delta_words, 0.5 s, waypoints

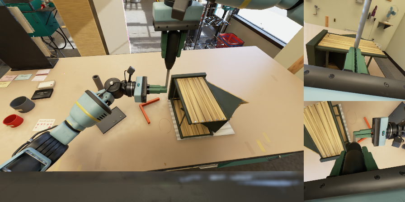R 59 195 344, 0 100 1, -99 0 -11, 36. L 52 361 344, 100 1 -1, -1 0 -100, 3. Base. Head 0 52. Camera 575, 0 79 62, 100 0 0

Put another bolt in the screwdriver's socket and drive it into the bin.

R down 2 tipnear 1 close 10 L down 1 near 1 tipaway 0 open 2 B500500500
